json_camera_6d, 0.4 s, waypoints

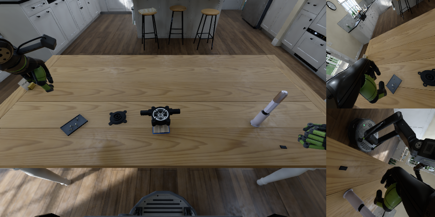R 531 90 514, -44 -20 88, -70 69 -19, 10, tips 18 29 106, 18 65 108, 6 43 74, -10 41 66, -21 39 59. L -397 -78 472, 0 64 77, 51 66 -55, 9, tips 17 -30 106, 17 -65 108, 6 -43 74, -10 -40 66, -22 -39 60. Base. Head 0 50. Camera 599, 0 -64 -77
{"right": {"position": [0.531, 0.090, 0.514], "rotation": [0.569, 0.692, 0.445, -0.696, 0.693, -0.189], "gripper": 0.010, "thumb": [0.018, 0.029, 0.106], "index": [0.018, 0.065, 0.108], "middle": [0.006, 0.043, 0.074], "ring": [-0.010, 0.041, 0.066], "little": [-0.021, 0.039, 0.059]}, "left": {"position": [-0.397, -0.078, 0.472], "rotation": [0.863, -0.387, 0.325, 0.505, 0.662, -0.554], "gripper": 0.009, "thumb": [0.017, -0.030, 0.106], "index": [0.017, -0.065, 0.108], "middle": [0.006, -0.043, 0.074], "ring": [-0.010, -0.040, 0.066], "little": [-0.022, -0.039, 0.060]}, "base": [0.000, 0.000, 0.000], "head": [0.000, 0.871]}

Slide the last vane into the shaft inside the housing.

{"right": {"position": [0.529, 0.089, 0.512], "rotation": [0.571, 0.691, 0.444, -0.695, 0.694, -0.188], "gripper": 0.010, "thumb": [0.018, 0.029, 0.106], "index": [0.018, 0.065, 0.108], "middle": [0.006, 0.043, 0.074], "ring": [-0.010, 0.041, 0.066], "little": [-0.021, 0.040, 0.059]}, "left": {"position": [-0.400, -0.077, 0.473], "rotation": [0.863, -0.388, 0.323, 0.505, 0.661, -0.555], "gripper": 0.009, "thumb": [0.017, -0.030, 0.106], "index": [0.017, -0.065, 0.108], "middle": [0.006, -0.044, 0.074], "ring": [-0.010, -0.040, 0.066], "little": [-0.022, -0.039, 0.060]}, "base": [0.001, -0.021, 0.000], "head": [0.001, 0.872]}
